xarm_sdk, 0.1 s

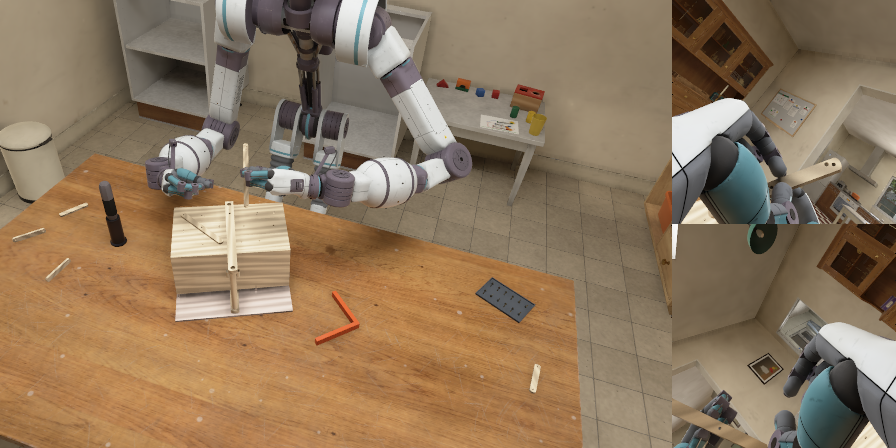R 599 -55 277, 3 100 8, 91 -5 40, 8, tips 24 38 133, 26 78 136, 9 54 92. L 560 37 331, -9 -99 -11, -92 12 -38, 2, tips 24 -42 133, 27 -72 136, 9 -56 79. Base. Camera 1588 532 1150, -74 -17 -65, -29 95 8
right.set_servo_cartesian([599.5, -55.5, 277.4, 79.3, -65.8, -171.7])
right.set_gripper_position(57)
right.move_thumb(24.0, 37.7, 133.4)
right.move_index(26.0, 78.4, 135.9)
right.move_middle(8.8, 54.0, 92.5)
left.set_servo_cartesian([559.5, 37.4, 331.4, -106.4, -66.4, -169.9])
left.set_gripper_position(11)
left.move_thumb(24.1, -41.9, 133.2)
left.move_index(26.9, -71.6, 135.7)
left.move_middle(8.9, -56.2, 78.7)
base.move(0.0, 0.0, 0.0)

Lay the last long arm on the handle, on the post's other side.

right.set_servo_cartesian([599.4, -55.7, 277.5, 79.2, -65.8, -171.6])
right.set_gripper_position(56)
right.move_thumb(24.0, 37.5, 133.5)
right.move_index(25.8, 78.4, 135.8)
right.move_middle(8.8, 54.0, 92.6)
left.set_servo_cartesian([565.5, 9.2, 346.0, -82.6, -66.3, -192.2])
left.set_gripper_position(2)
left.move_thumb(24.9, -48.0, 130.3)
left.move_index(27.9, -65.4, 132.4)
base.move(0.0, -0.1, 0.0)
